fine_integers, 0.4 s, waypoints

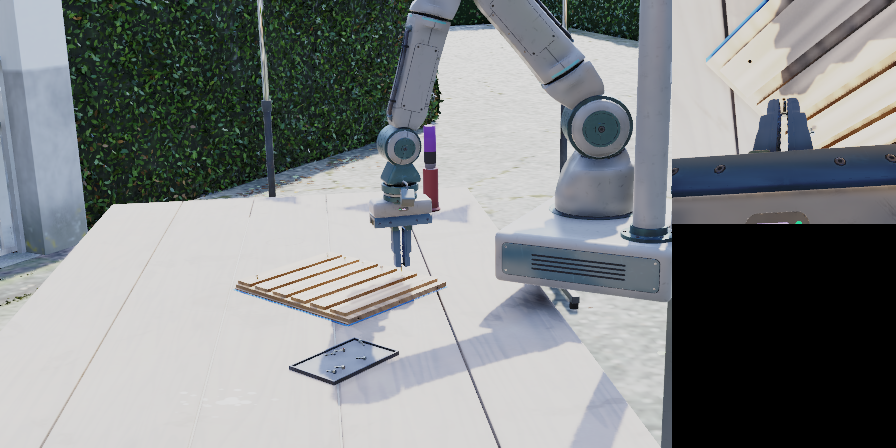R 375 177 49, 2 -2 -100, 74 67 0, 6. Base. Camera -453 1706 574, 52 -82 -25, -85 -53 -4
37532,17662,4897,12595,28547,-171,604,0,0,0

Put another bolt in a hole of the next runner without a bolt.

37391,17598,3899,12543,28601,-113,2,-1,4,5
